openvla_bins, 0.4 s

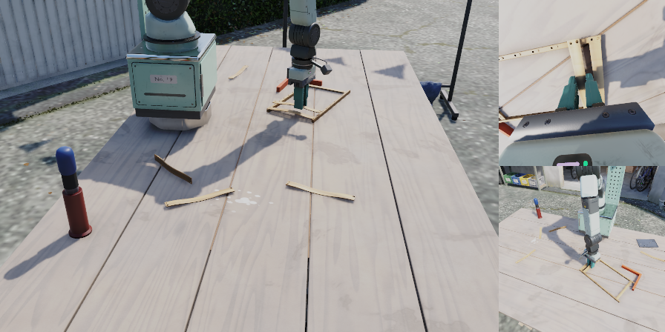R 163 -199 1595, 0 88 48, -52 41 -75, 18. Camera 634, 0 -88 -48

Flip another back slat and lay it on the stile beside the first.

127 134 132 128 128 128 39
